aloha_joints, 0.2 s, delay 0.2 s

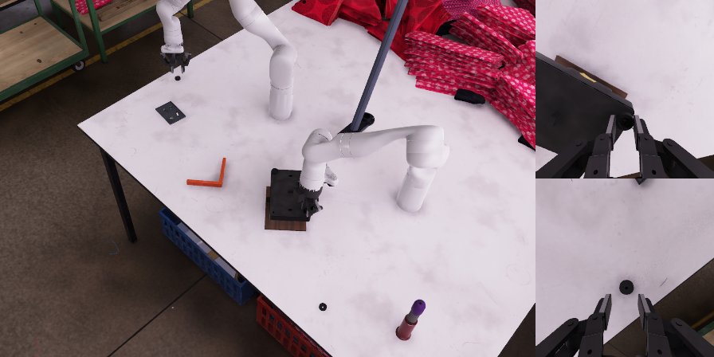R joints -62 42 14 96 -13 44 127, 226 -793 59, 0 0 -100, 71 -70 0, 37. L joints -13 45 -66 105 47 62 127, 431 137 138, 0 0 -100, 31 95 0, 24. Camera 1298 722 1573, -47 -42 -78, -69 72 3
[-0.223, 0.788, -1.152, 1.835, 0.818, 1.090, 2.211, 0.28, -1.077, 0.734, 0.239, 1.677, -0.231, 0.760, 2.212, 0.44]

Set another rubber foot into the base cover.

[-0.216, 0.798, -1.135, 1.857, 0.838, 1.061, 2.191, 0.21, -1.077, 0.734, 0.239, 1.677, -0.231, 0.760, 2.212, 0.44]
